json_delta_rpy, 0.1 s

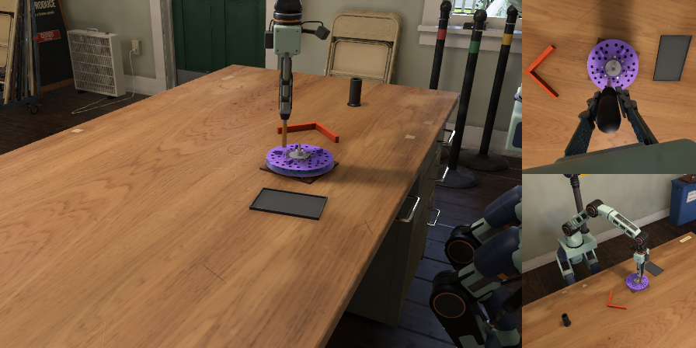R 590 259 159, 0 0 -100, -43 90 0, 32. Base. Camera 110 1312 509, 42 -81 -42, -89 -46 1

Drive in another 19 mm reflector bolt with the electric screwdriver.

{"arm": {"position": {"x": -2.7, "y": -0.7, "z": -0.1}, "grip": 0.00}}
